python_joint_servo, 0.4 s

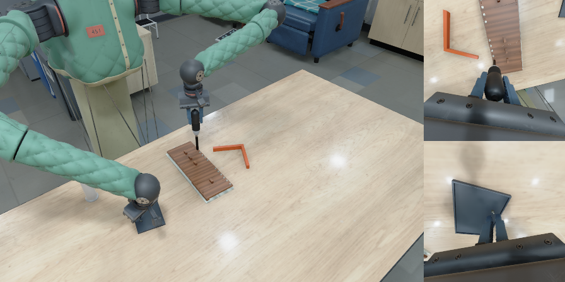R joints 92 37 -125 93 -76 73 34, 723 -245 785, -36 -10 -93, 26 -97 0, 7. L joints 82 46 -97 128 -103 83 53, 577 114 938, 1 -1 -100, -50 -86 0, 32. Torso joints 723. Base. Camera 1422 -450 1693, -61 46 -65, 62 78 -2
right.servo_j([1.602, 0.645, -2.182, 1.617, -1.329, 1.273, 0.599])
right.gripper.move(0.007)
left.servo_j([1.433, 0.797, -1.686, 2.232, -1.795, 1.456, 0.927])
left.gripper.move(0.032)
torso.move(0.723)
base.move(0.000, 0.000, 0.000)

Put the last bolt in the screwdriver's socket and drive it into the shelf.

right.servo_j([1.594, 0.642, -2.182, 1.610, -1.333, 1.268, 0.597])
right.gripper.move(0.009)
left.servo_j([1.428, 0.795, -1.692, 2.229, -1.801, 1.457, 0.927])
left.gripper.move(0.000)
